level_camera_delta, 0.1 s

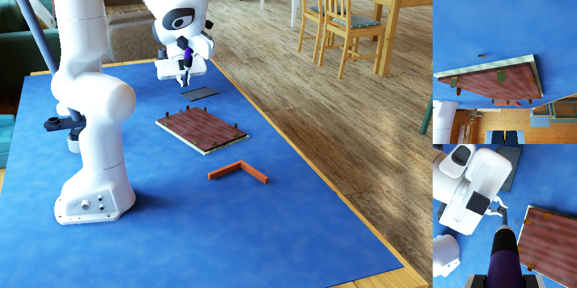R -107 481 1569, -15 87 47, 73 42 -53, 31. L -139 651 1677, 21 69 -69, 96 0 29, 1. Camera 758, -1 49 87, 100 2 0

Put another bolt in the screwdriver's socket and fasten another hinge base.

R500499500500500500469 L500500501500500500499
